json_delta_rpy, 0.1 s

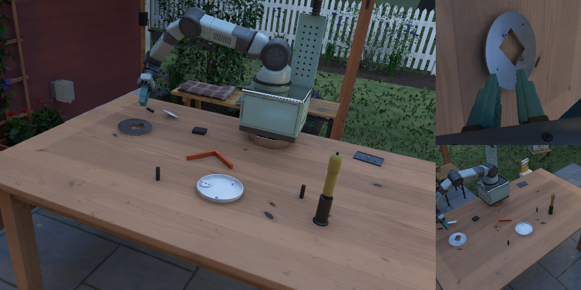R 125 -583 94, 68 18 -71, 69 18 71, 22. Camera 1514 310 696, -84 -31 -44, -38 92 8

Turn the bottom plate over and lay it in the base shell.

{"arm": {"position": {"x": 2.3, "y": -0.1, "z": -7.5}}}
